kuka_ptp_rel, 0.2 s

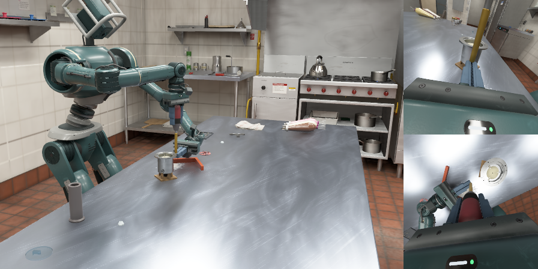R joints 88 27 -84 91 -92 95 -97, 488 -97 217, 0 -1 -100, -34 -94 1, 35. L joints 52 15 -83 54 -19 52 -114, 488 -88 71, -8 -99 -11, -100 8 1, 2. Torso joints 394. Base. Camera 1100 -1589 553, -31 92 -24, 95 32 1

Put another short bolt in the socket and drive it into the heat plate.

R: PTP_REL {A1 -0.24, A2 0.02, A3 -0.13, A4 0.17, A5 -0.20, A6 -0.23, A7 0.14}
R: GRIP(0.0)
L: GRIP(3.8)
